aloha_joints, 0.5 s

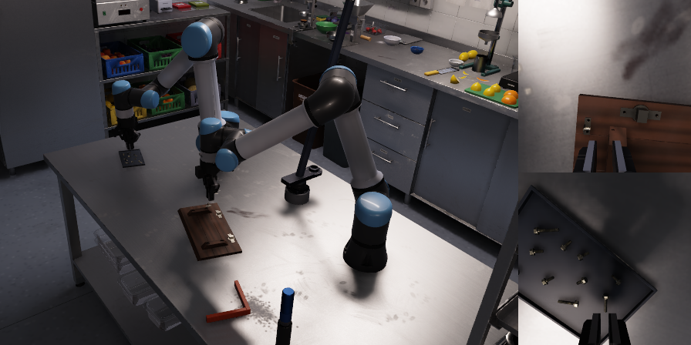R joints -56 8 131 137 95 102, 387 -697 808, -8 -3 -100, 37 -93 -1, 7. L joints 49 24 102 126 90 -143, 342 -115 841, 0 0 -100, 21 98 0, 14. Camera 1267 1269 1892, -56 -67 -50, -79 62 5
[0.862, 0.418, 1.783, 2.206, 1.570, -2.488, 0.17, -0.972, 0.139, 2.279, 2.392, 1.656, 1.786, 0.08]

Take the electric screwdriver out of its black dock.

[0.677, 0.220, 1.957, 2.173, 1.569, -2.134, 0.61, -0.971, 0.138, 2.279, 2.392, 1.656, 1.787, 0.10]
